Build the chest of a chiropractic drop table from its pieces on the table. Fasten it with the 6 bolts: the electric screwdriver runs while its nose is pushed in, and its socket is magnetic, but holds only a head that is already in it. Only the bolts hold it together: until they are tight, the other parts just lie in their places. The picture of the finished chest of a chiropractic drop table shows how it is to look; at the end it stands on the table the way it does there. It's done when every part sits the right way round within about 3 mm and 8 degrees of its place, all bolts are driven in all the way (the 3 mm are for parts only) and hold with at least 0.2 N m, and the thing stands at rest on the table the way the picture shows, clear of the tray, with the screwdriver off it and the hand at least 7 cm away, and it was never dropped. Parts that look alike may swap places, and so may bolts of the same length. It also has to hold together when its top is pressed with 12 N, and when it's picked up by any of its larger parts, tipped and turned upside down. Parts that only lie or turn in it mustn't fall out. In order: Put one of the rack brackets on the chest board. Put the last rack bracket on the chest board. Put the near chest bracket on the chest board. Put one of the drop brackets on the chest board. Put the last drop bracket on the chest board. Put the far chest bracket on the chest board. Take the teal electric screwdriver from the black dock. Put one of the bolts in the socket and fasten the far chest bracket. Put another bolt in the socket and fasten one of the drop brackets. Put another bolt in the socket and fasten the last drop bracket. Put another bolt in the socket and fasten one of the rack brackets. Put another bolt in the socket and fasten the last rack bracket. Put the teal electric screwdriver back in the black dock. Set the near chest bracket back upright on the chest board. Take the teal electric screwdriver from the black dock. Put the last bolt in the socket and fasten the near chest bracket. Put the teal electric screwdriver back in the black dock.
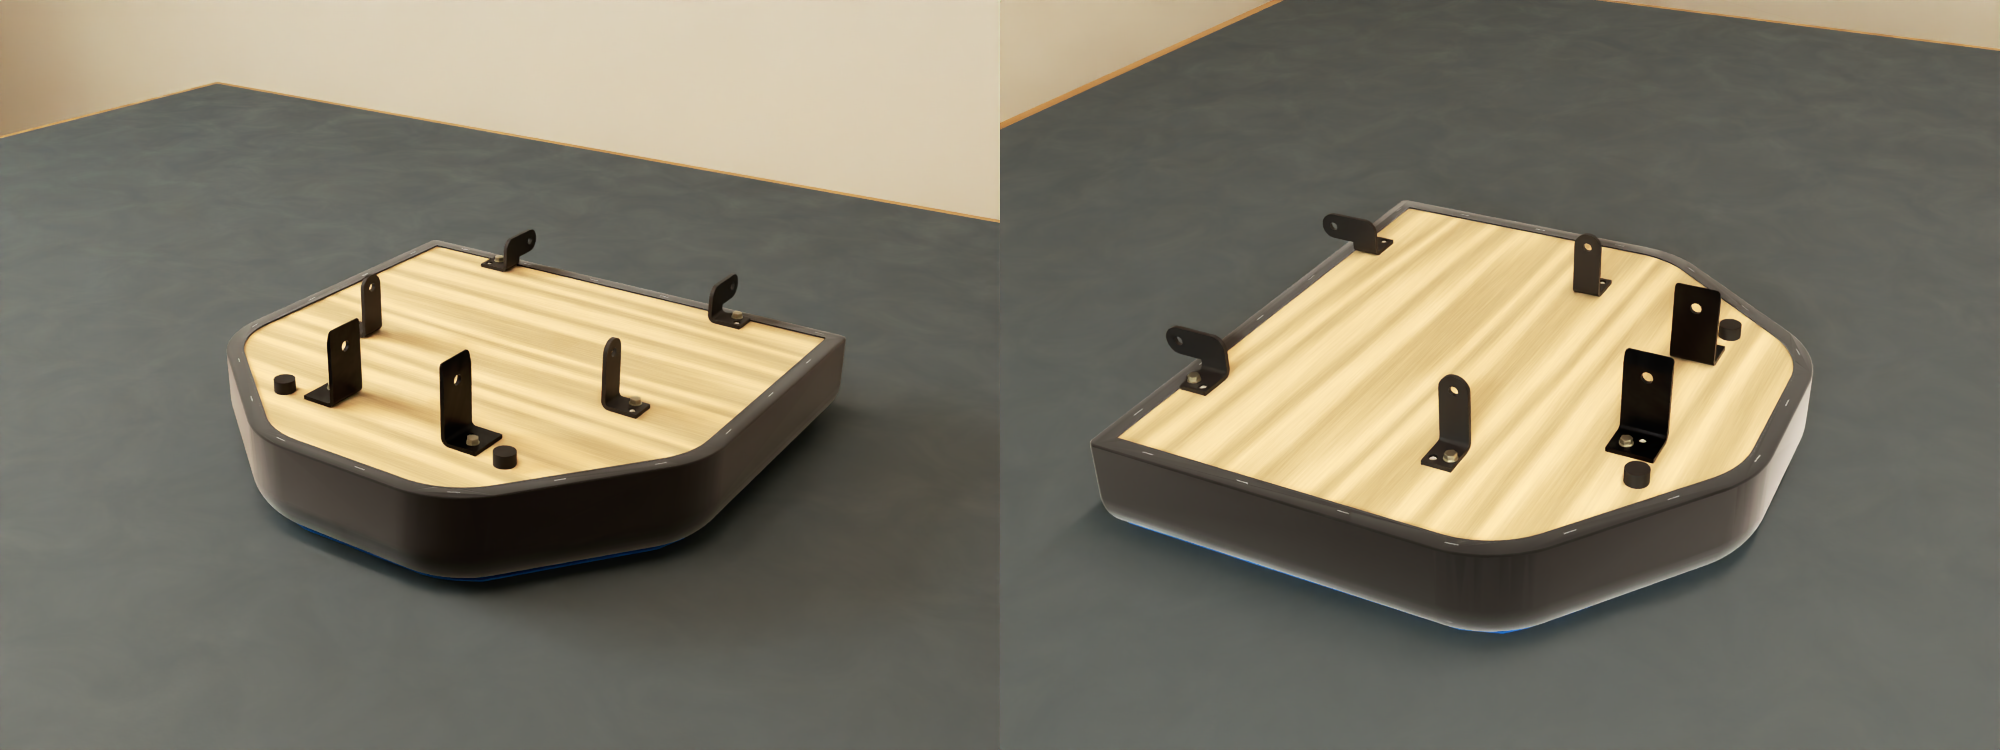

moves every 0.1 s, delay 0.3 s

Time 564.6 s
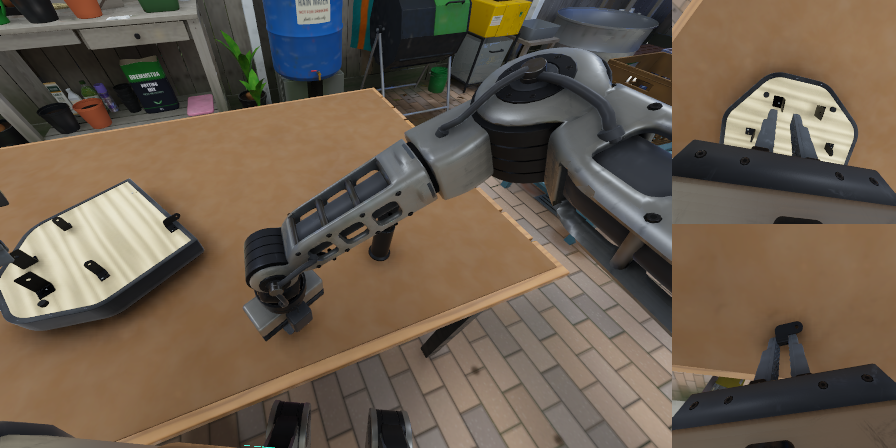C550 R480621291500600500574500567014e540529302 L369586305485597481422500563020e369531243 E504550

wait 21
L500499501
R501498500 L503498504499503498500
R501494500 L507496510498506496500
R500489501500499501500 L514492518497510492500
R499485502501499502500 L521488526496515488500
R499480505502498504500 L527486533495519485500
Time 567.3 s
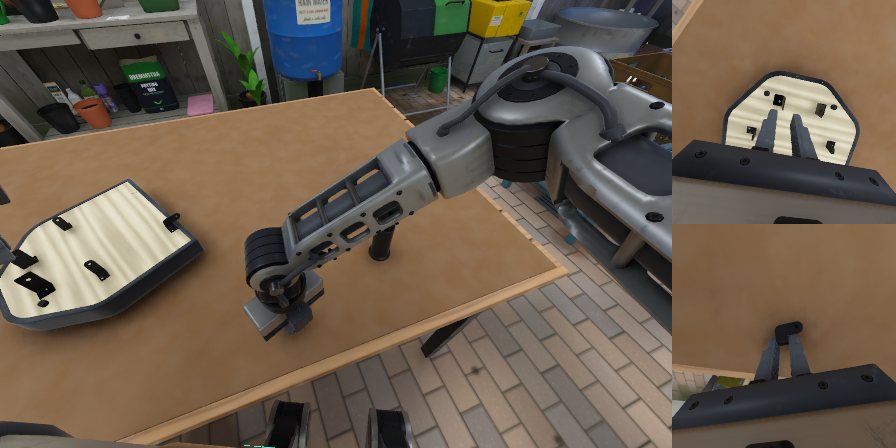C550 R480620291500600500574500567015e541528302 L371585307487597480425504566020e369530246 E504550

R499476508503497506500 L531486536495521483503e514482544
R499474511504495508500 L533487534496523481500
R499474513506494510500 L533488531497524479491
R498473515507493513500 L534490527498525477500
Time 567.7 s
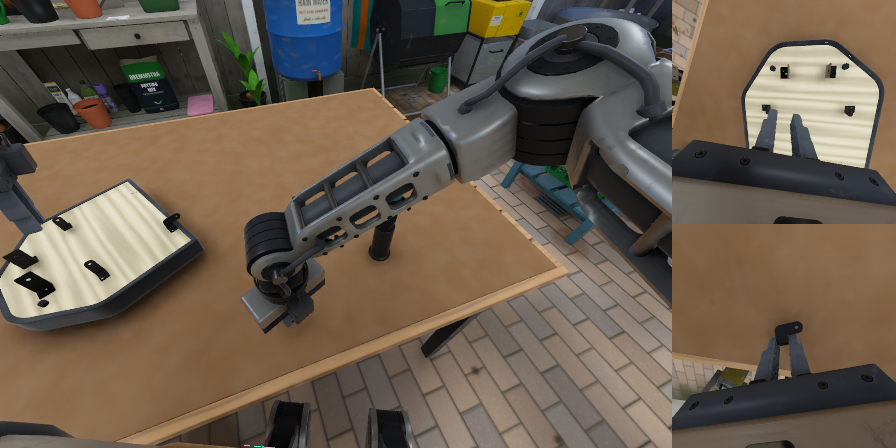C550 R480612293494600503572503570015e545523303 L382580320502597474448523582023e373524262 E504550

R498473517509492515500 L535489523500526476500
R499472517510491516500 L535490520503525475500
R500472516510491516500 L534490518504525474500
R501473516511492516500 L534492515505524473500
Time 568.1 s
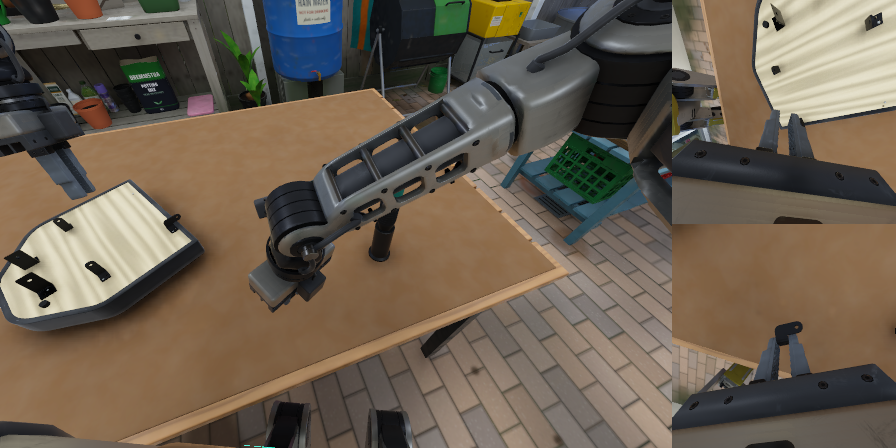C550 R479601299475596512563507577015e557516302 L397575332523591466493536593014e382522278 E504550

R501474516512492516500 L535494513507523473503
R501476515512493514500 L535495511509522473500
R502479512511494513500 L535495509511521472495
R503483509509495511500 L534496506512519472500
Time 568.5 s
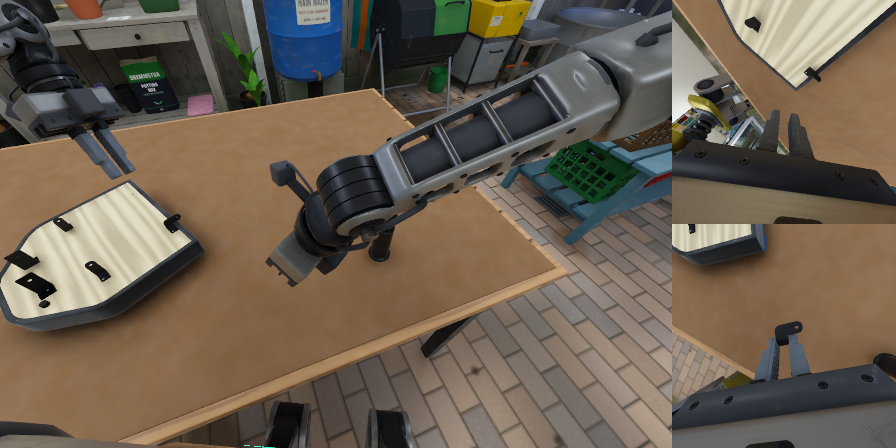C550 R479588307450584522551507586015e573515300 L412572339545580460539522589017e390525289 E504550

R503487508507496508500 L534496503513518472500
R502491506505497505500 L533497501515516471500
R501495503503498504500 L532498499516515471500
R500498501 L531499497517513471500
